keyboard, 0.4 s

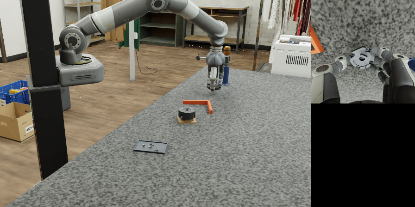R 311 518 1640, 0 100 2, 29 -2 96, 69, tips 0 -50 176, 30 30 178, 0 43 178, -30 32 178. Base. Camera 1339, 0 36 93, 100 0 0

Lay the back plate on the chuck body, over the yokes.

> r2 x14
